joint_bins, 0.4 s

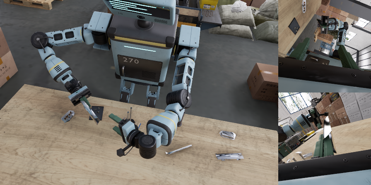R joints 89 75 -116 126 -100 -44 -7, 423 -206 220, 70 70 13, 71 -65 -27, 0. L joints 88 2 -48 37 122 -100 7, 536 -35 263, -56 -81 -20, -3 -22 97, 73. Torso joints 451. Base. Camera 1119 129 1007, -73 -8 -67, -18 98 8

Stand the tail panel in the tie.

133 113 133 122 104 136 131 1 130 123 129 116 129 124 121 159 128 128 128 128
